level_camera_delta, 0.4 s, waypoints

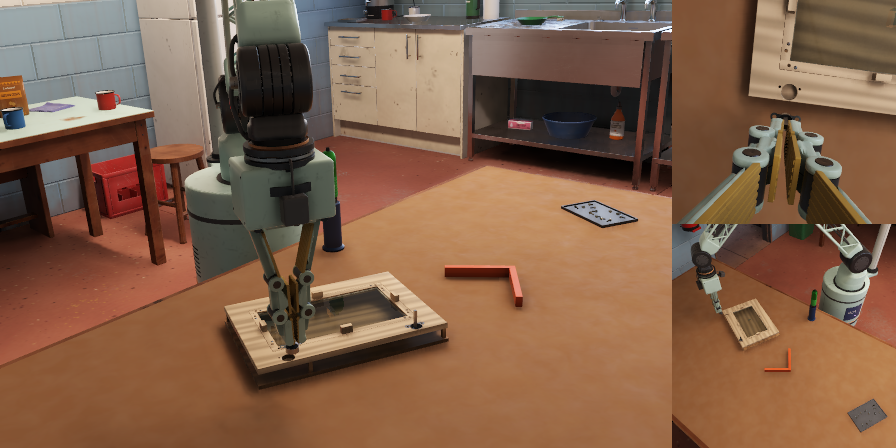R -85 468 862, -1 100 0, 94 1 35, 3. Base. Camera 574, -2 35 94, 100 5 0

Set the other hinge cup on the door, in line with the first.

R497514527494500516497 B500500500
